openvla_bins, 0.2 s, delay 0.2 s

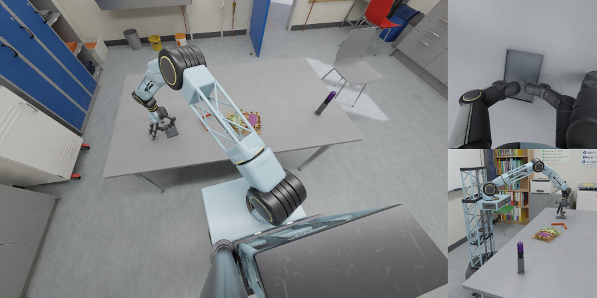R -385 -148 1050, 20 53 82, -85 51 -13, 6, tips 0 -16 158, 30 122 159, 0 13 160, -30 125 156. Base. Camera 875, 0 -48 -88

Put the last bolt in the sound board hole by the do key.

127 129 130 111 109 93 10 128 128 128 128 128 128 128 128 128 128 128 128 128 128 128
